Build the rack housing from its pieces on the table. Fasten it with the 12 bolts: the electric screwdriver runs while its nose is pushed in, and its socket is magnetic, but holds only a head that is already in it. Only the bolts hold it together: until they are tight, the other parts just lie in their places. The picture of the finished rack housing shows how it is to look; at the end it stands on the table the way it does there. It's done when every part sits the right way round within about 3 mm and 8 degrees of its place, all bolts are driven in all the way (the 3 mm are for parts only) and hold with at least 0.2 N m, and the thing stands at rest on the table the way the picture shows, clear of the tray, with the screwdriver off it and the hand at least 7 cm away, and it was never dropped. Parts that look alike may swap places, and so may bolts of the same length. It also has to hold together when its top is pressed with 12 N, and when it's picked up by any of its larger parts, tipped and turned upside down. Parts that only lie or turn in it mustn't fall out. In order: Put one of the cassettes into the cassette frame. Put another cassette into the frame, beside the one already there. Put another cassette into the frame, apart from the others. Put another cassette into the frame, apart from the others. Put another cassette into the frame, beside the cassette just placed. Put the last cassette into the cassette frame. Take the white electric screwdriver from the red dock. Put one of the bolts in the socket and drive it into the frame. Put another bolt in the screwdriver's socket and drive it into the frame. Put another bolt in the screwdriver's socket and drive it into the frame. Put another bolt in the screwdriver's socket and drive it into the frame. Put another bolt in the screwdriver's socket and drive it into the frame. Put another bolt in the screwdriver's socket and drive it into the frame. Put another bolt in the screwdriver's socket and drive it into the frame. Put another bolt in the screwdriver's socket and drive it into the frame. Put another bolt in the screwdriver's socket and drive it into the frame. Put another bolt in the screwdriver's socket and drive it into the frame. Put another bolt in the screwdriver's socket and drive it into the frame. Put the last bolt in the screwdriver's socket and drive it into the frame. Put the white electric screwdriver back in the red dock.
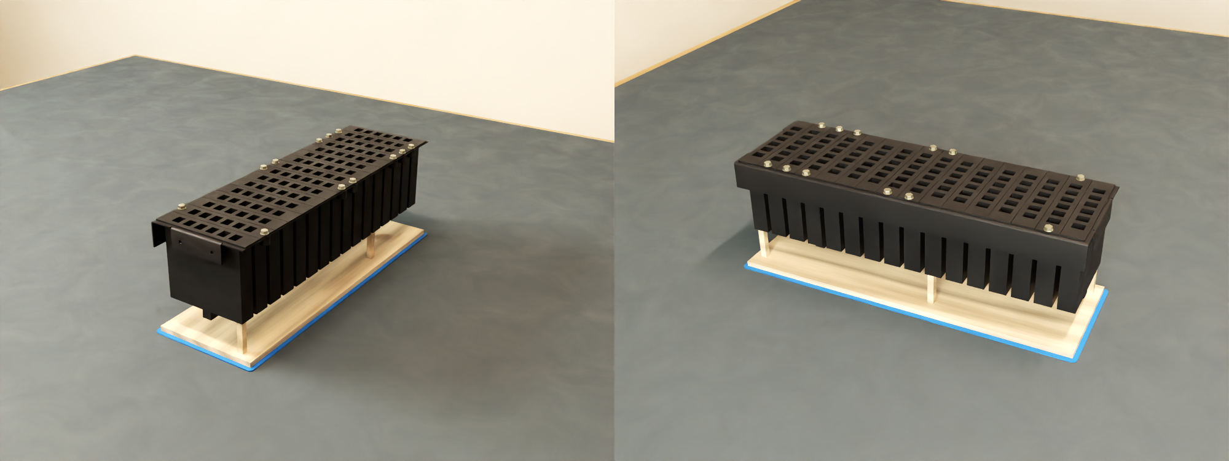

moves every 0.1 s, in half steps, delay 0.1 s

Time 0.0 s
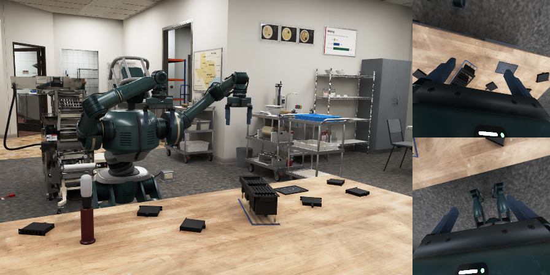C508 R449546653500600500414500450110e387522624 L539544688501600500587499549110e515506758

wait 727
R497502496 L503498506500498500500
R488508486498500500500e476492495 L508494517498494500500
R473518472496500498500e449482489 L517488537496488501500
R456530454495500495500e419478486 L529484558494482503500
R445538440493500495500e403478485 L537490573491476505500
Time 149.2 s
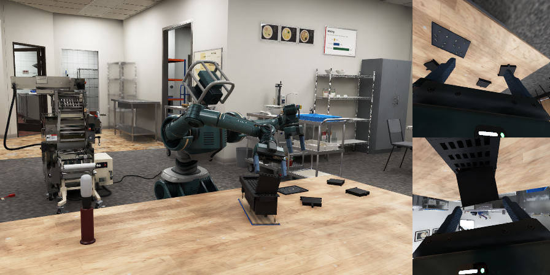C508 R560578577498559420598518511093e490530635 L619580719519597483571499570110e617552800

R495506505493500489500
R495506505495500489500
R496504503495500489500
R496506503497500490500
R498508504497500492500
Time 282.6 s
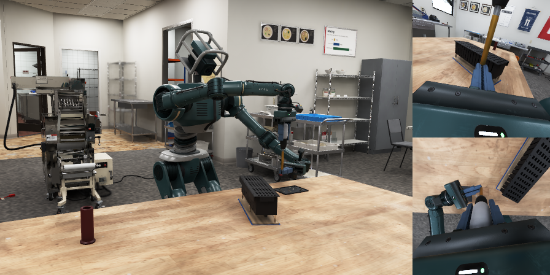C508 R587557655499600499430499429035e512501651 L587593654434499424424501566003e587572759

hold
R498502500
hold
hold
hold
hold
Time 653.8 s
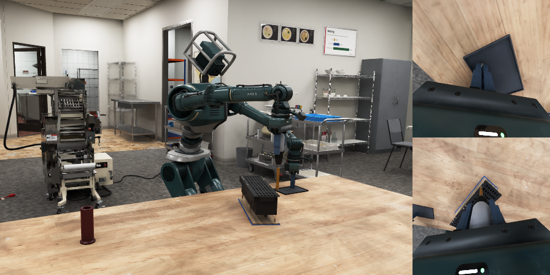C508 R568559582499600499447499415035e510508628 L610623697500600499482499402002e599552769

L500502500500500502507
hold
hold
hold
hold
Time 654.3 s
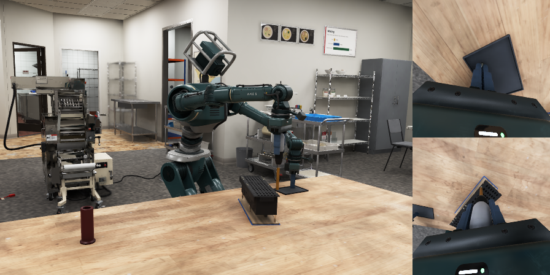C508 R568559582499600499447499415035e510508628 L610623697499600499482499402002e599552769

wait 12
R505496511 L500496500498500498500
R511494524e490486497 L498490498499502496500
R522488545 L496478485498508488500
R532484567 L494468467493516477500
R538480578 L489464444487528460500e501476476
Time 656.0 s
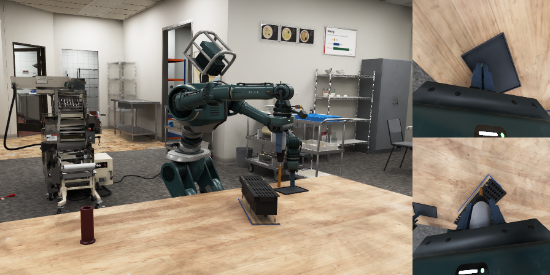C508 R572558589499600499447499415035e508506628 L609619695506600497478498402002e600551769

R540478582 L485464428483536447500
R541478586 L482460419477540445500
R541480588e518480514 L481460417472540448500
R543478588 L479460415468540450500
R543476588 L477456414464540451500
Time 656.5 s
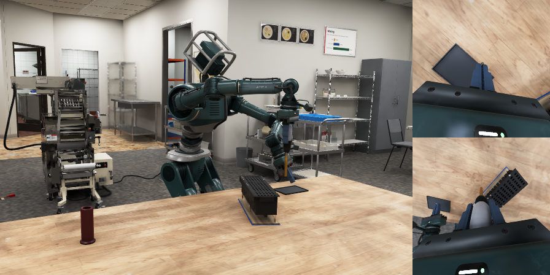C508 R582552612499600499447499415035e509501629 L605609674545583469445499416002e599547762

R541478588 L475454414460540454500
R541480588e533482528 L471454416455540458500
R538486584 L468456419455538462500
R535492575 L469458425456536466500
R526504552 L473466440463530475500
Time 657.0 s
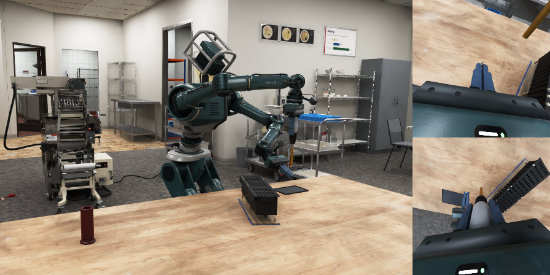C508 R592548634499600499447499415035e517497636 L599598653553545429420499440002e595549757

R515514528 L483476458472522482500
R506518513 L493488477485512490500
R501514504 L499498492494504497500
R500508500 L502502498
hold
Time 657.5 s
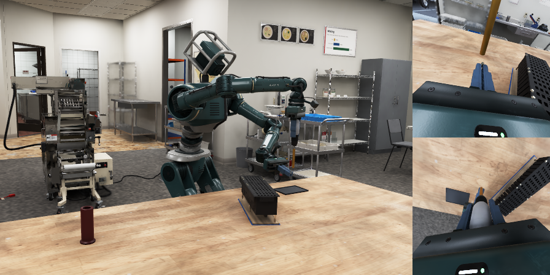C508 R596551642499600499447499415035e521499639 L594593642544521413411500455002e592553756

R500500500
R500500500
hold
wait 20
R498500502
R496502501
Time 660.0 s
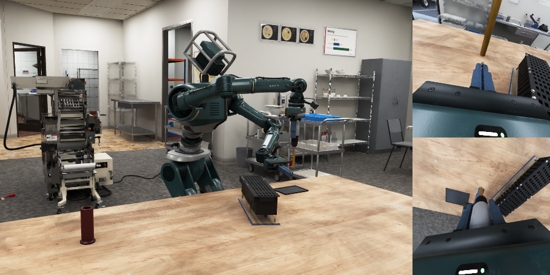C508 R596552642499600499447499415035e521499639 L595593642544521413411500455002e592554756

R496504501
R494508503
R493508505
R494508503 L500498500
R498506502
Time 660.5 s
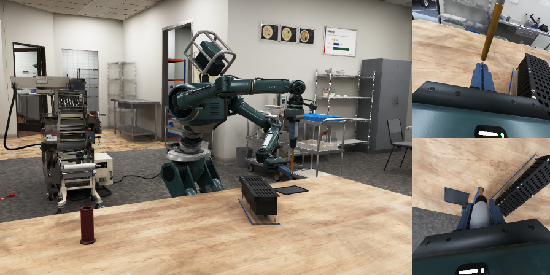C508 R595554642499600499447499415035e520500637 L595593642544521413411500455002e592554756

R500504500
R500504500
R498504500e498496502 L500500500
R498506500
R498510502
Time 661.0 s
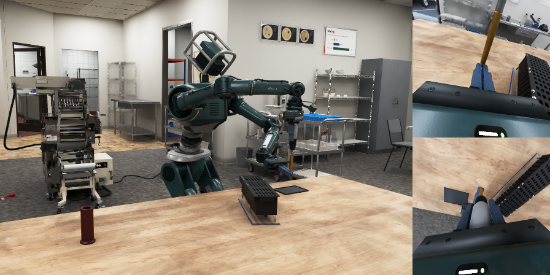C508 R594556642499600499447499415035e519500637 L595593642544522413411500455002e592554756

R498512502 L500496500496500498500
R498510500 L500496500491500495500
R498510500 L500494498485500492500
R498510500 L500494498483500492500
L500494498481500491500e484516498
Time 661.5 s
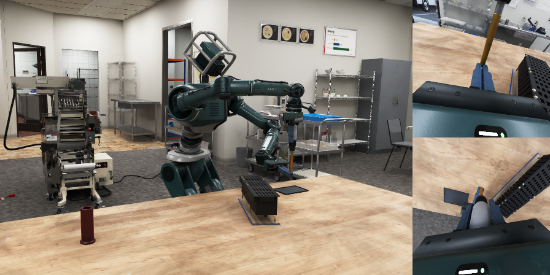C508 R594557643500600499447499415035e519500637 L595593642545516412411500455002e591556756

L500494498479500489500
R498508502 L500494498483500490500
L500496498489500494500
L500494500492500497500
R498504502
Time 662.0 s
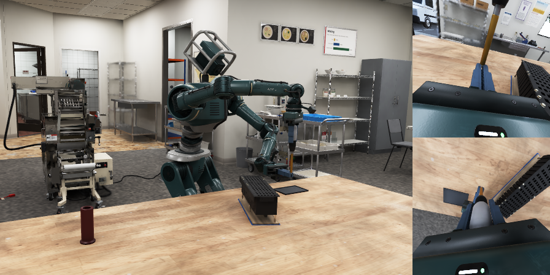C508 R594557643500600499447499415035e519500637 L595593642545500411411500455003e588560756

R500502500 L500496500
R500502500
R500502502
R498500502
hold
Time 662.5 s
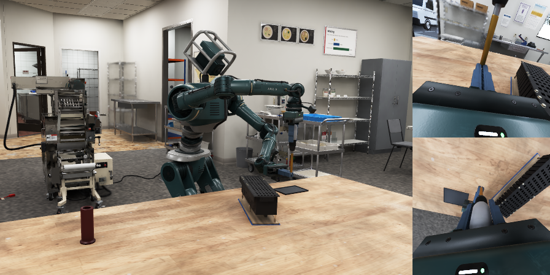C508 R594557643500600499447499415035e519500637 L595593642545499411411500455002e587561755

hold
R500504500
hold
hold
hold
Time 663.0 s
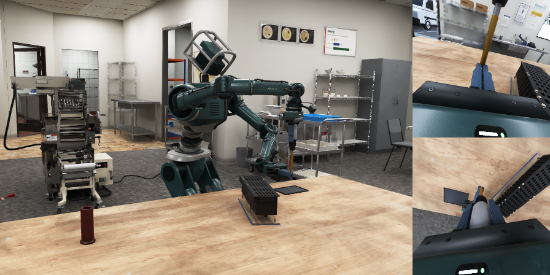C508 R594556643500600499447499415035e519500637 L595593642545499411411500455002e587561755

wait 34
R500500500
R500498500
R500498502 L500498500500500500514
R500498502 L500500500500500500507
hold
hold
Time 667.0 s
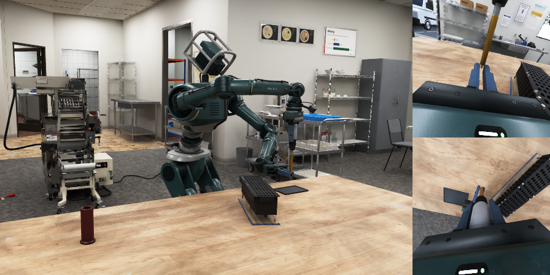C508 R594556643499600499447499415035e520500637 L595592641545499411411500455010e587561755

hold
R500492500
R498484500
R493476493 L499502504
R486476484 L497504508502498500540
R469482462 L500506516509496505540
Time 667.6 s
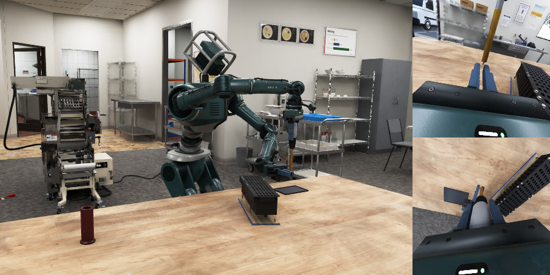C508 R594554642499600499447499415035e519499637 L595593642545499411411500455008e587561756

R451490441 L503508525519494510540
R443500428 L511506538534490520540
R439504424e442502468 L516506550547484528540e546448522
R438506421 L518504561552478535540
R438502419 L520504567552474537540
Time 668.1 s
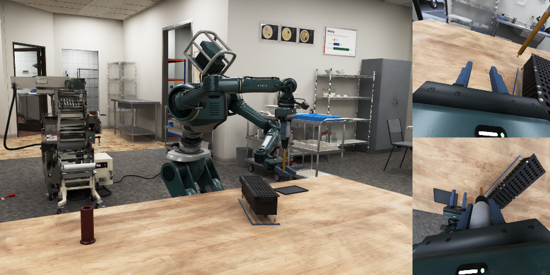C508 R581552626500600499447499415035e506499629 L597595651551527418415499447045e595555761

R438502419 L519500569549468539540
R440502422e452504482 L517500573545462540540
R440502422 L516498577539454543538
R440500422 L520496581535448545500
R438504419 L519494583528442546500
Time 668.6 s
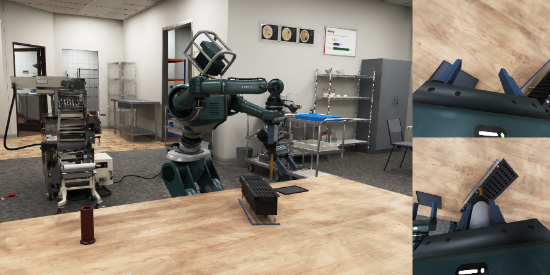C508 R565553604500600499447499415035e492501622 L601595670551575457437498422090e601543762

R438504419e467506492 L519492583522434545500
R441506428 L518490583515428542500
R448510437 L517490585509422541500
R465518457 L518488583503418539500
R483522476 L518488581498414534500
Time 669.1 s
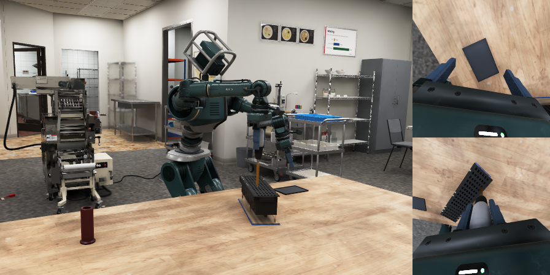C508 R548556583500600500447499415035e483504620 L605592693527596496495497400110e603543768

R493518491 L516488579492412527500
R498512498 L519486575491410523500e511512574
R500506502 L519486569488410519500
R500504500 L522486567486408514500
R500502500 L522486563487408510500
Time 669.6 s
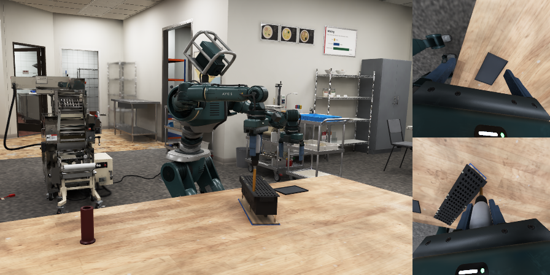C508 R546560580499600499447499415035e482507619 L609588713502600498572498430110e605547787

R502502502 L520486561487410506500
L521488559487410504500
R500500500 L524488562488408502500
L524488562488408498500
L524486562488408496500
